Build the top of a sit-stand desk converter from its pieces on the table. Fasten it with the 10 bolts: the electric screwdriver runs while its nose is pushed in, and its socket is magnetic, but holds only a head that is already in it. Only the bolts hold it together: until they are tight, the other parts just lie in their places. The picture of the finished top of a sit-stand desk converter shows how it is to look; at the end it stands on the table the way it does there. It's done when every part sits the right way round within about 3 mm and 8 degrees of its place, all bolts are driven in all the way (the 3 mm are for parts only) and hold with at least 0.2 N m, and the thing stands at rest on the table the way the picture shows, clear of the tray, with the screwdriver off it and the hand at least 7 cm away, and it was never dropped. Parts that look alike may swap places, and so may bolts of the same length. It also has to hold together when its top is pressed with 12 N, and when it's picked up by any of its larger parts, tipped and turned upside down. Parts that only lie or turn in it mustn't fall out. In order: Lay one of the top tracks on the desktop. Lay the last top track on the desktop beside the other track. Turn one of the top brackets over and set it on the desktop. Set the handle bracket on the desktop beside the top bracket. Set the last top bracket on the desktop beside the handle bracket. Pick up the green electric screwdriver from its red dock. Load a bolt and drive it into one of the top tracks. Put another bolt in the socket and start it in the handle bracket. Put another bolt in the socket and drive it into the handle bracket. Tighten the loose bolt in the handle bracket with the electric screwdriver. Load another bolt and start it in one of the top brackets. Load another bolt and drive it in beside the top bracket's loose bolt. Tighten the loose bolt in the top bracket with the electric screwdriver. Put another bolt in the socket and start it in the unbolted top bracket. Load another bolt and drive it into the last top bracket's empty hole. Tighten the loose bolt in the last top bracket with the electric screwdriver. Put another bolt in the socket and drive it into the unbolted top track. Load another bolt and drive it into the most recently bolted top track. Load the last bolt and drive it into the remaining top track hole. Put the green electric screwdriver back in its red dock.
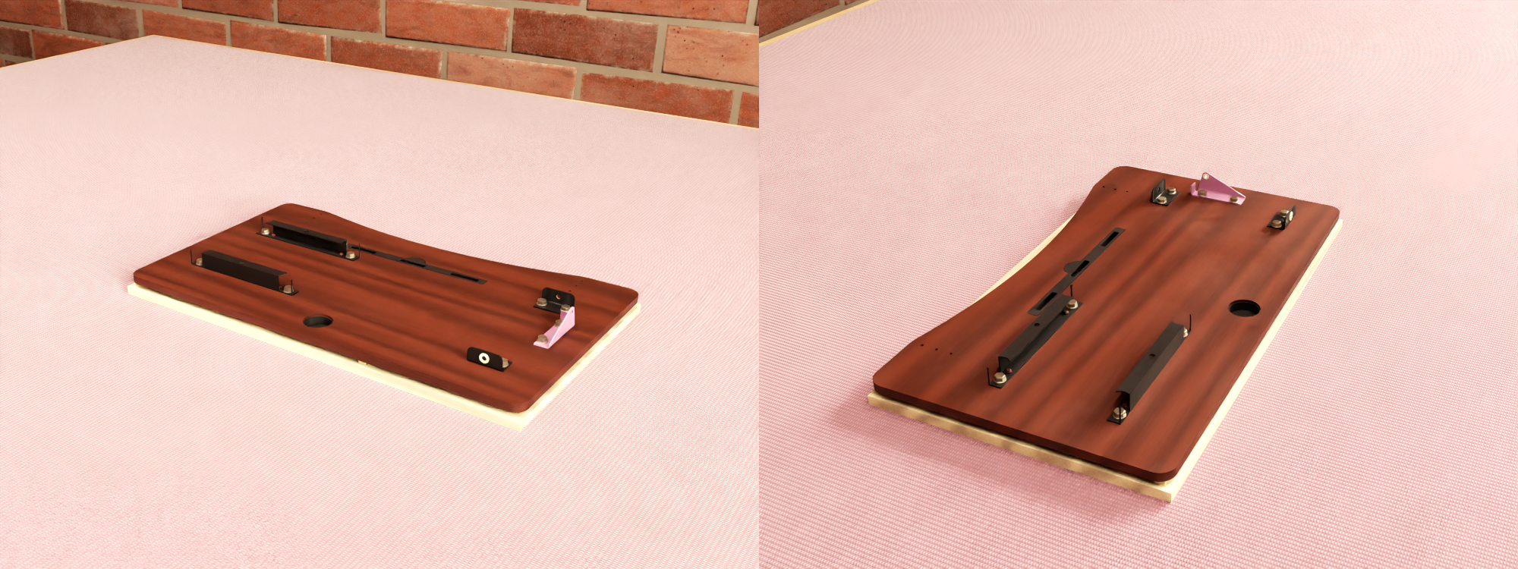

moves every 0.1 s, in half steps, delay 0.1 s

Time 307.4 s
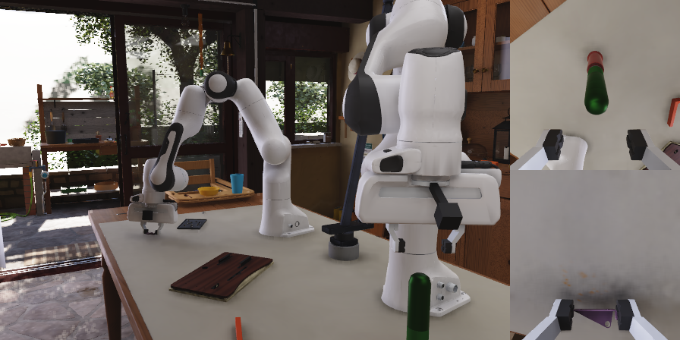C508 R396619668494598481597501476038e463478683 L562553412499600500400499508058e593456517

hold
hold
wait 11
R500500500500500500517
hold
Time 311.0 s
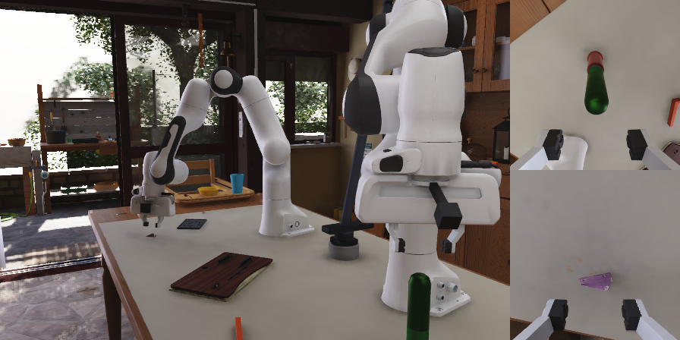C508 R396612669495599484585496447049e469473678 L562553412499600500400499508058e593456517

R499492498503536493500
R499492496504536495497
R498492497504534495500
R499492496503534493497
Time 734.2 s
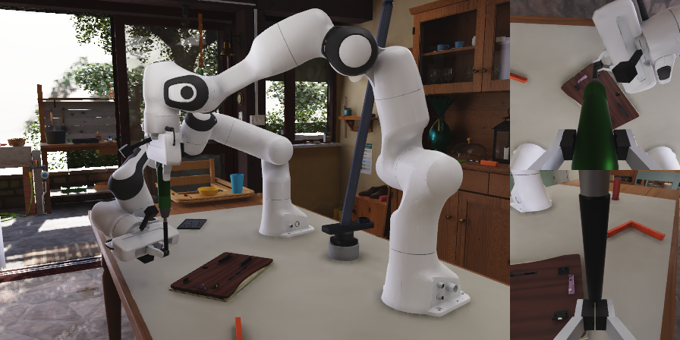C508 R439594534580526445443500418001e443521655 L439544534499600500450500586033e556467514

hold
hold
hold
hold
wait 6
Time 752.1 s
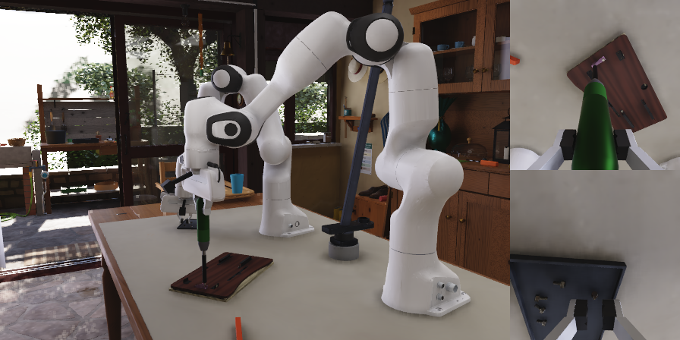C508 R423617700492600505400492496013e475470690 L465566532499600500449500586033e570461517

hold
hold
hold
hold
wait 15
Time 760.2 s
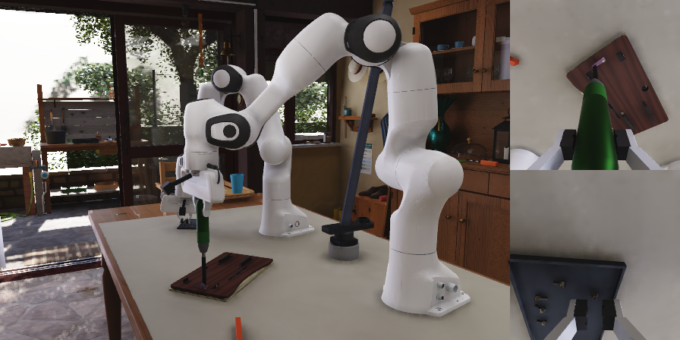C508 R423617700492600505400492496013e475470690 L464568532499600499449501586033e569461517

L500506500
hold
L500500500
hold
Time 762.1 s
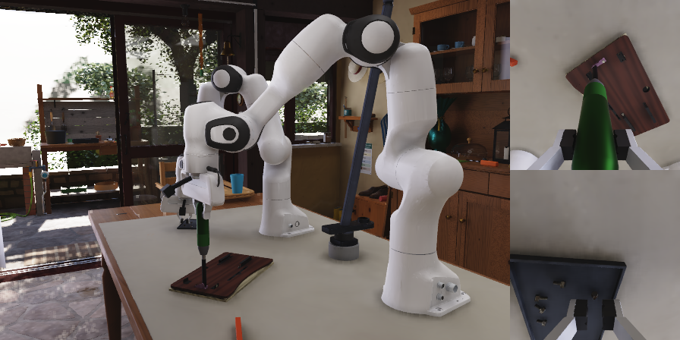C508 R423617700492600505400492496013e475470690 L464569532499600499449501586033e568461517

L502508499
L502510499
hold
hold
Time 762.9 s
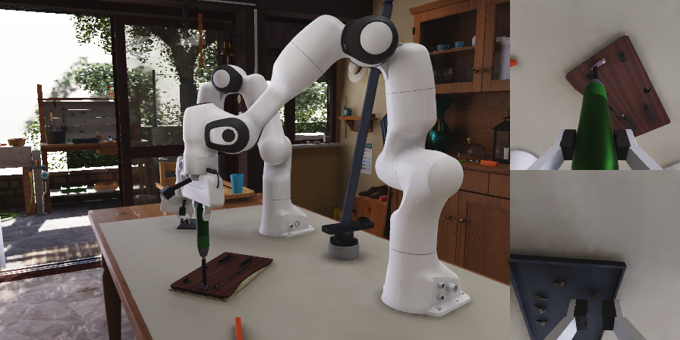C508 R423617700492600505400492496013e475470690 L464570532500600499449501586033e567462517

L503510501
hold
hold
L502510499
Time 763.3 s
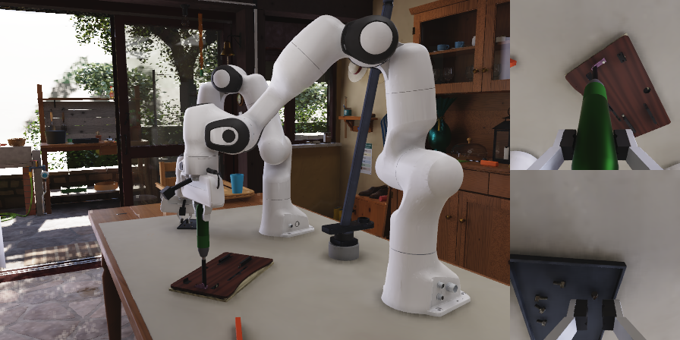C508 R423617700492600505400492496013e475470690 L464570532499600498449501586033e567462517

hold
hold
hold
hold
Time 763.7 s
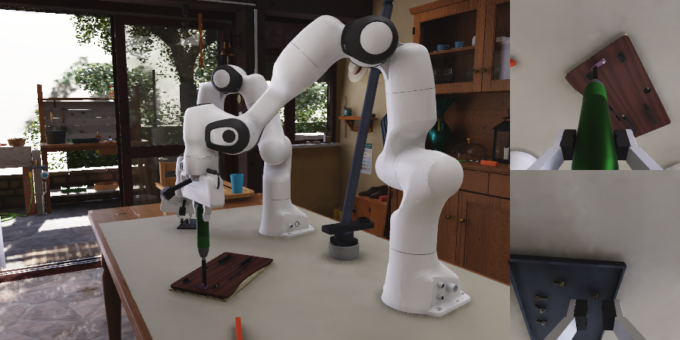C508 R423617700492600505400492496013e475470690 L464570532499600499449501586033e567462517

L502510499
hold
L502510499
hold
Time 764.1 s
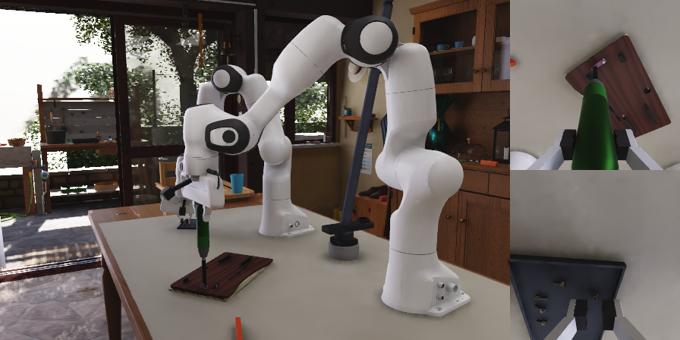C508 R423617700492600505400492496013e475470690 L464570532499600499449501586033e567462516

hold
L500510500
hold
L503510501
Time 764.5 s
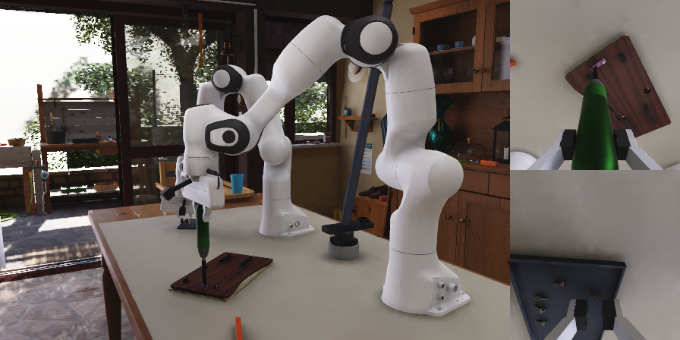C508 R423617700492600505400492496013e475470690 L464571532500600499449501586033e567462516

hold
hold
L500506500
L500500500
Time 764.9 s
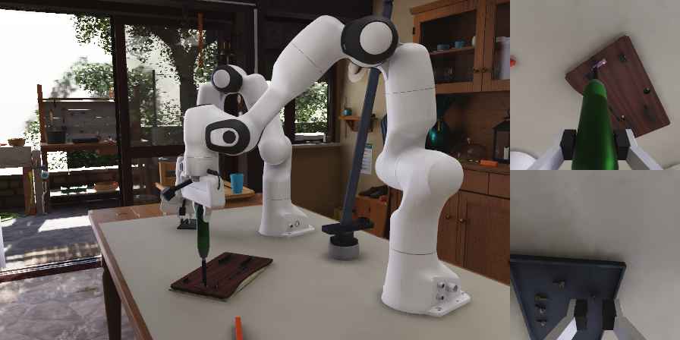C508 R423617700492600505400492496013e475470690 L464571532499600499449501586033e567462516

L502498499
L503498501
L502498499
L500498500
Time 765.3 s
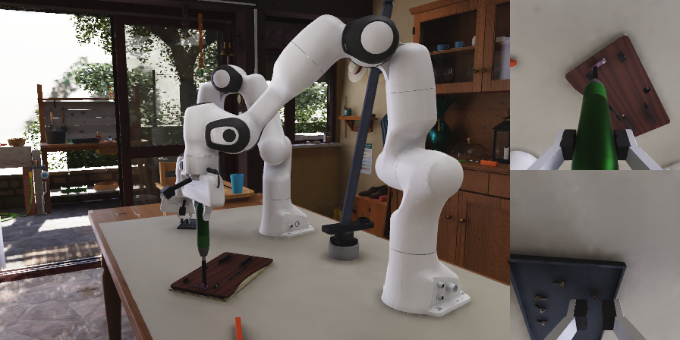C508 R423617700492600505400492496013e475470690 L464570532499600499449501586033e567461517

hold
hold
hold
Le501500509
hold
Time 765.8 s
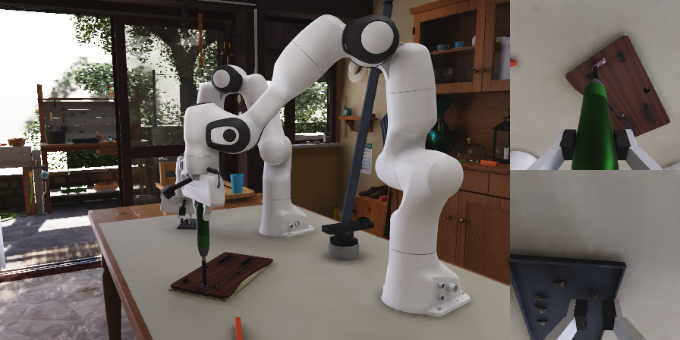C508 R423617700492600505400492496013e475470690 L464570532499600499449501586033e568461517

hold
hold
hold
hold
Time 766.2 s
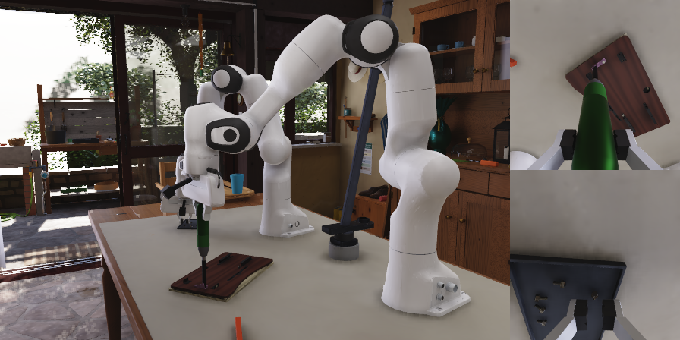C508 R423617700492600505400492496013e475470690 L464570532499600499449501586033e568461518

hold
hold
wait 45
R500502500
R498508501
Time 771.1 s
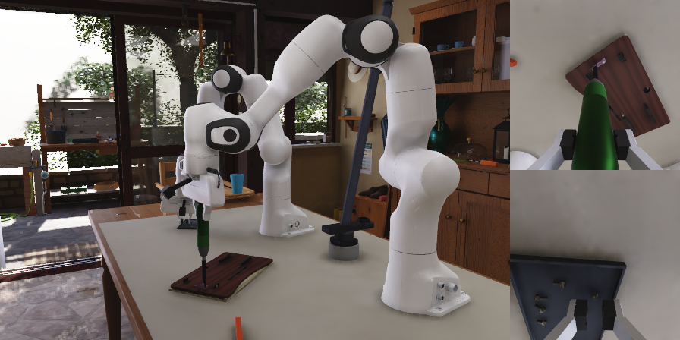C508 R423617700492600505400492496013e475470690 L464570532499600499449501586033e568461518

R498512501
R498508501
R498504501
R500504500
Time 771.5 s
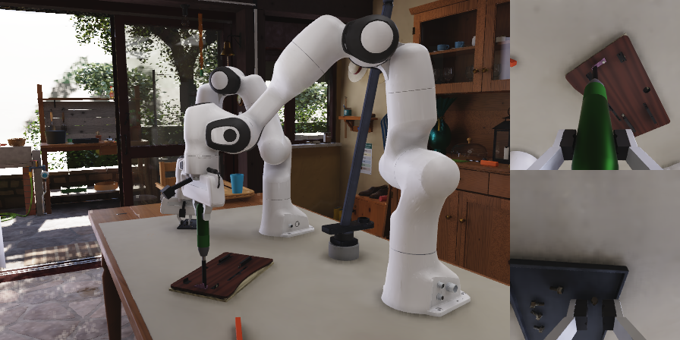C508 R423619700492600505400492496013e473471690 L464570532499600499449501586033e568461518

hold
R500504500
hold
hold
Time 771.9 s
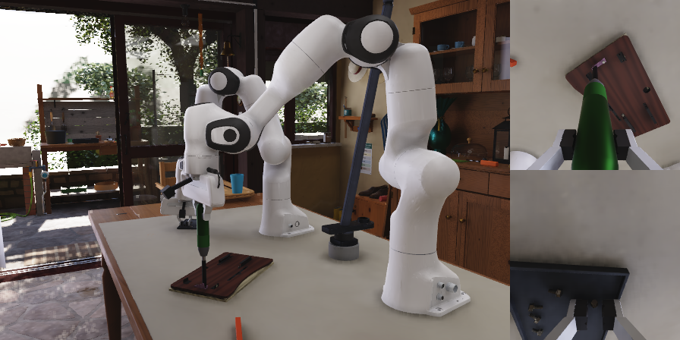C508 R423620700492600505400492496013e472472689 L464570532499600499449501586033e568461518

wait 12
R500500500500500500497
hold
hold
R500500500500500500497
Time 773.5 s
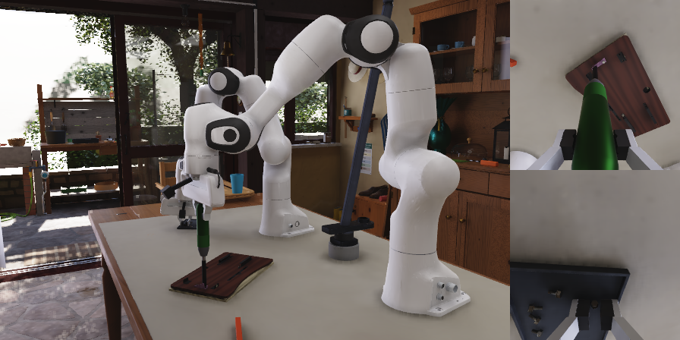C508 R423620700492600505400492496009e472472689 L464570532499600499449501586033e568461518

hold
hold
R500502500
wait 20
R500500500
R502490499500498500500
R503478498500494500500
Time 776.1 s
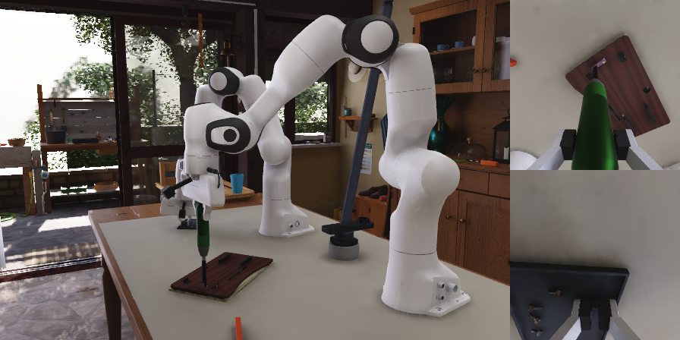C508 R423619700492600505400492495006e473471689 L464570532499600499449501586033e568461518

R506482498500484500497
R511492498500474500500
R500502500500506500500
hold
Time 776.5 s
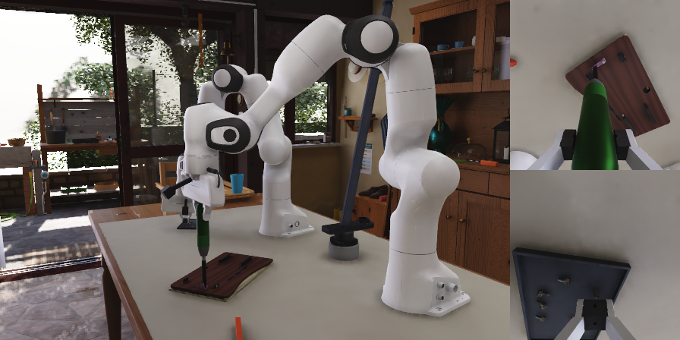C508 R424616699492600504402492484000e476469690 L464570532499600499449501586033e568461518

hold
R500500500500500500500
L500498500
hold
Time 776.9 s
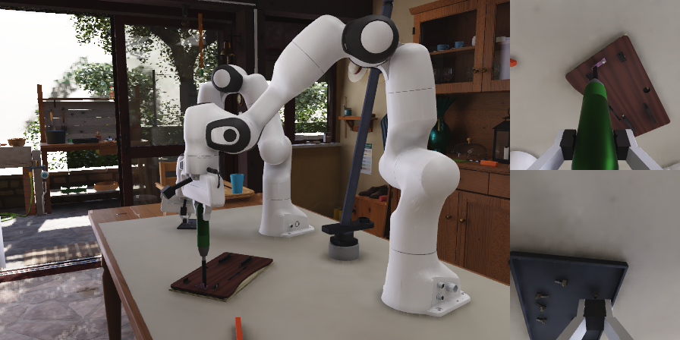C508 R423617700492600505401492492000e475470689 L464570532499600499449501586033e568461518

hold
hold
hold
hold
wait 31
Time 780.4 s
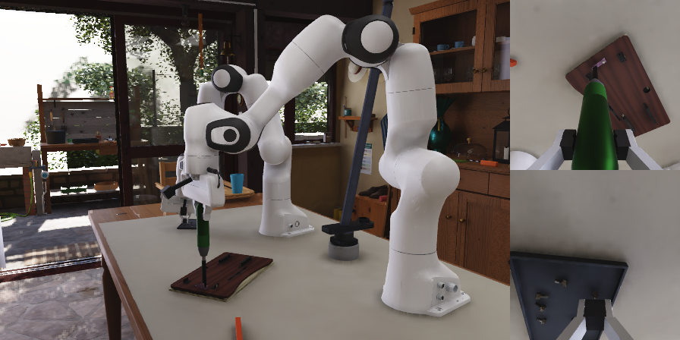C508 R423617700492600505401492492000e475470689 L464570532499600499449501586033e568461518

hold
hold
hold
hold
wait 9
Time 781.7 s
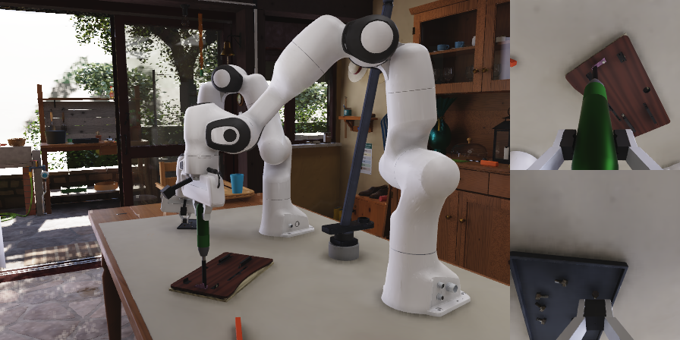C508 R423617699492600505401492492000e475470689 L464570532499600499449501586033e568461518

hold
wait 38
R498500501500498500514
R498500501500494500512
R498502501500492500500
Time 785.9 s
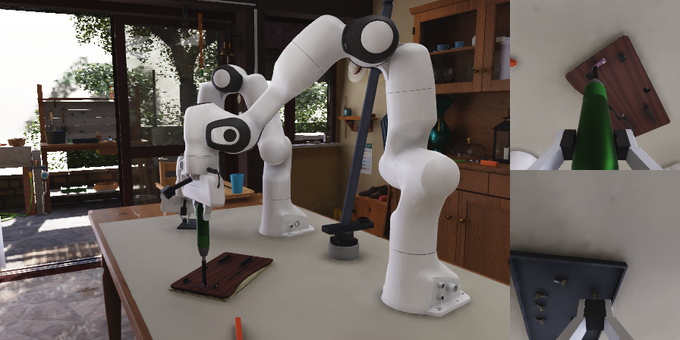C508 R423617700492600505401492490008e475470690 L464570532499600499449501586033e568461518

R498502501500490500500
R498500501500492500500
hold
R498500501
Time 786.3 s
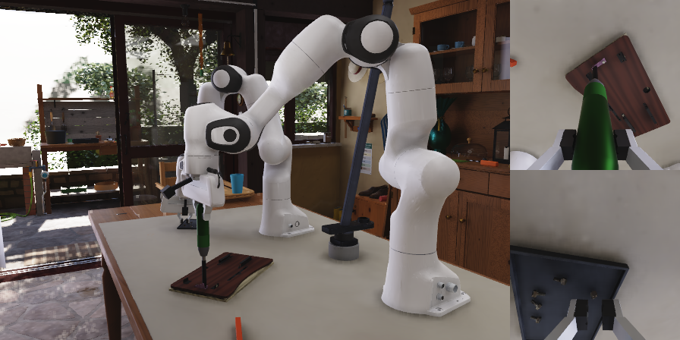C508 R423617700491600504401492485012e475470690 L464570532499600499449501586033e568461518

hold
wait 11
R500502500500502500500
R503506501500508500500
R503508501500512500500
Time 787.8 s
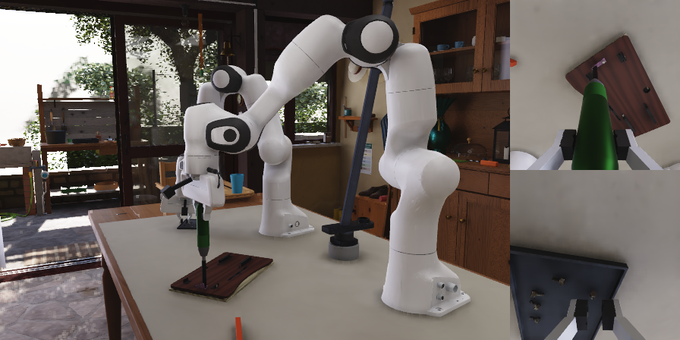C508 R423617700492600504401492488012e474470690 L464570532499600499449501586033e568461518

R500506500500512500500
R499506498
hold
R500504500
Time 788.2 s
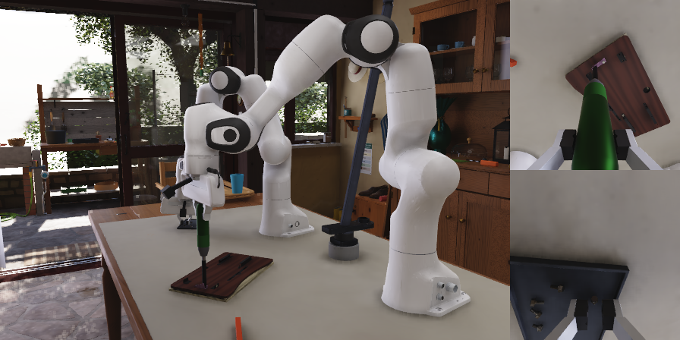C508 R423619700492600505401492493012e473471689 L464570532499600499449501586033e568461518

R500504500
hold
R500504500
hold
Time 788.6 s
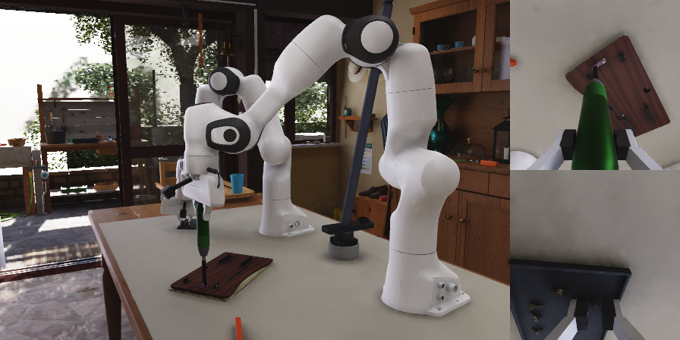C508 R423619700492600505401492493012e472472689 L464570532499600499449501586033e568461518

hold
hold
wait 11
R500500500500500500497
hold
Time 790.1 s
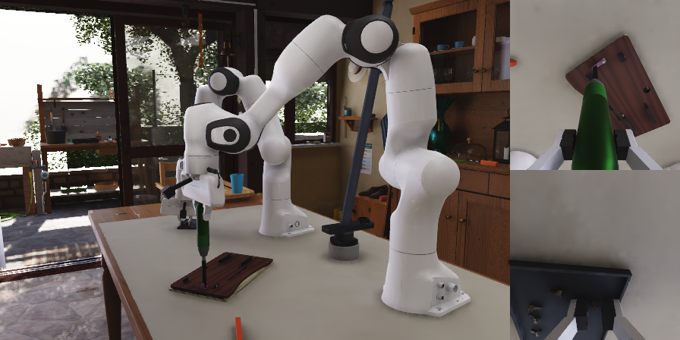C508 R423620700492600505401492493008e472472689 L464570532499600499449501586033e568461518

R500500500500500500497
hold
hold
hold
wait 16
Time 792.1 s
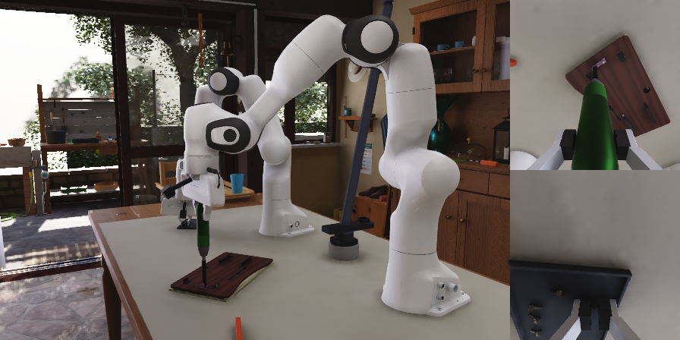C508 R423620700492600505401492493006e472472689 L464570532499600499449501586033e568461518

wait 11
R503498501
R510486501
R516478499
R518492498
R518512498
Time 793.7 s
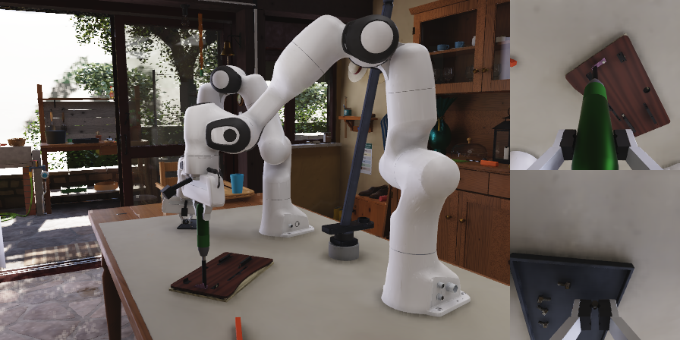C508 R425617700491600505401492493006e475470689 L464570532499600499449501586033e568461518

R512516500
R503508501
R500504500
hold
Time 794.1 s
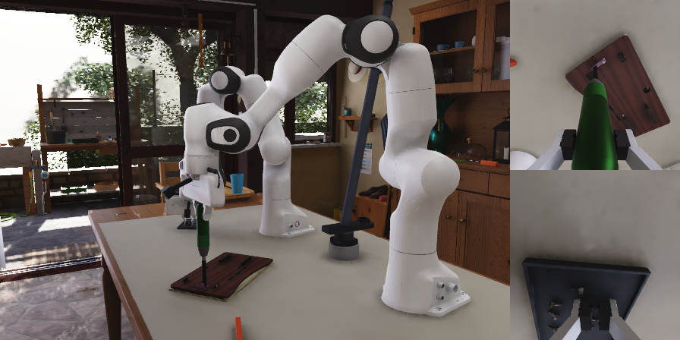C508 R427619700492600505401492493006e473471688 L464570532499600499449501586033e568461518

hold
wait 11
R500500500500500500509
hold
hold
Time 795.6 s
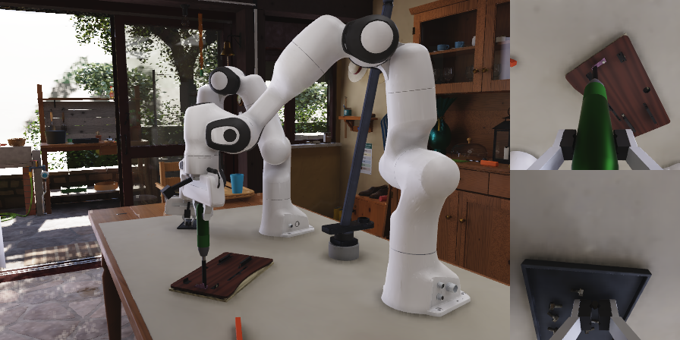C508 R427619700492600505401492493015e473471688 L464570532499600499449501586033e568461518

hold
hold
hold
hold
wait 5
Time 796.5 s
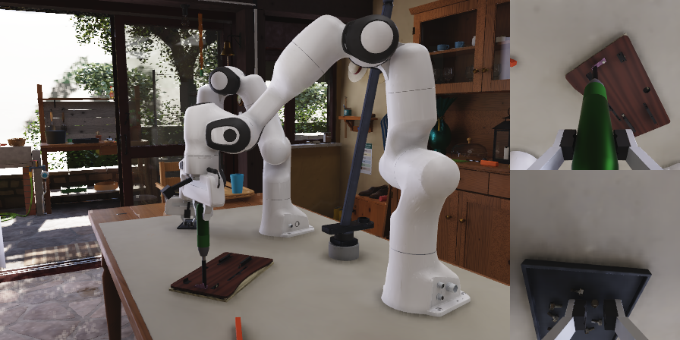C508 R427619700492600505401492493015e473471688 L464570532499600499449501586033e568461518

R500496500499502498497
R499486506497502495500
R499482513494500492500
R499488517491498489500
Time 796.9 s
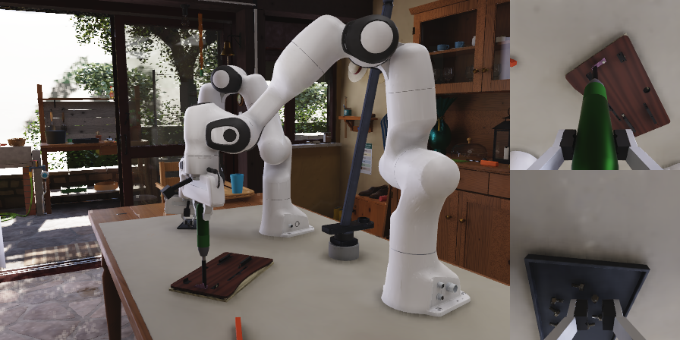C508 R427617701495600503400495494012e477469692 L464570532499600499449501586033e568461518

R500498514492500491500e520498544
R498498508
hold
R500500500498500501503
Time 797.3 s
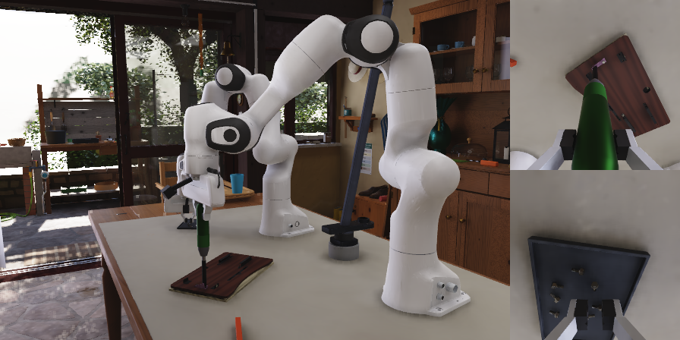C508 R427617703499600500400499494012e479469697 L464570532499600499449501586033e568461518

L500498500
R500500500500500500497
hold
hold
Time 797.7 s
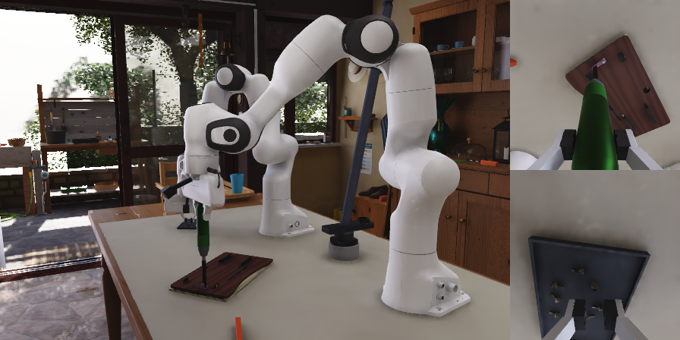C508 R427617703499600499400499494013e479469698 L464570532499600499449501586033e568461518

hold
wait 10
R500502500
R500506500
R501512502
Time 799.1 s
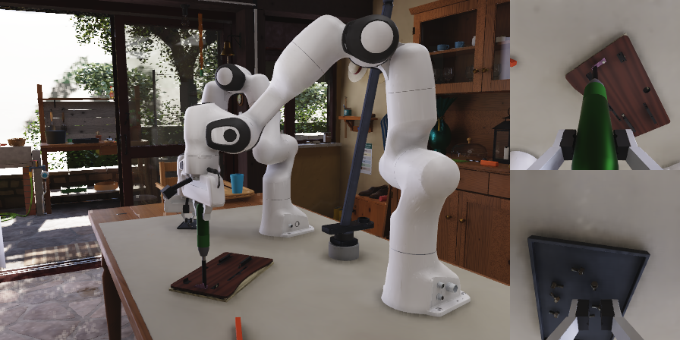C508 R427617703499600499400499494010e479469698 L464570532499600499449501586033e568461518

R500512500
R500510500
R500506500
hold
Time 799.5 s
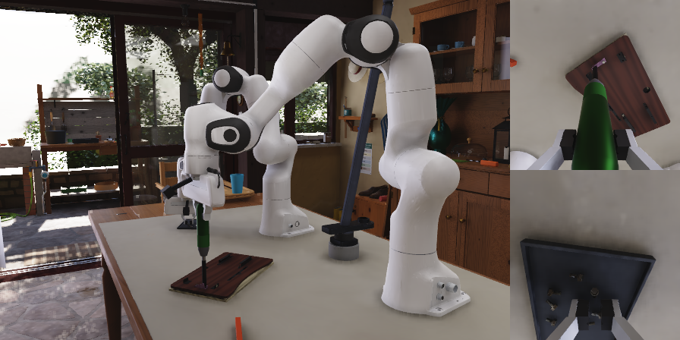C508 R427619703499600499400499494010e477471698 L464570532499600499449501586033e568461518

R500504500
R500506500
hold
hold
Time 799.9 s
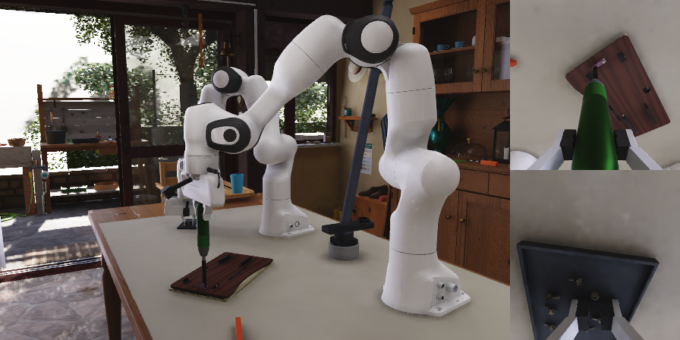C508 R427620703499600499400499494010e475471698 L464570532499600499449501586033e568461518

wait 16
R500500500500500500490
hold
hold
hold
hold
